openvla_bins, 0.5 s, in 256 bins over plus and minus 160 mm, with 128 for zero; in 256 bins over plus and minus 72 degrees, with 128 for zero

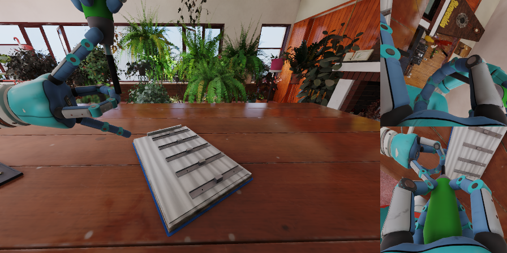R -129 -172 174, 0 90 44, 100 -1 1, 27, tips 0 -21 122, 20 0 122, 0 20 122, -21 0 122. L -128 -54 231, 92 -18 35, -39 -60 70, 0, tips 0 5 111, 91 0 113, 0 -4 110, -92 0 113. Base. Head -24 25. Camera 241, 0 -91 -42

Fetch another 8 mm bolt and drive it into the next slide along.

128 128 128 128 128 128 25 128 128 128 128 128 128 128 128 127 128 128 128 127 137 134 128 128 128 0 128 128 128 131 128 126 128 128 128 127 128 127 128 128 128 128 128
